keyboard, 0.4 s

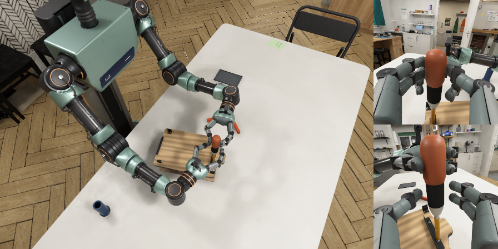R 65 873 465, 64 2 77, 77 2 -64, 43, tips 0 -31 145, 12 29 146, -12 30 147. L 71 825 474, -34 1 -94, -94 -3 34, 27, tips 0 22 145, 12 -22 146, -12 -22 146. Base. Camera 1088, -4 83 56, 100 5 0

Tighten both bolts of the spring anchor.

R> r2 w1 e1 L> d1 r2 s1 e1 x15
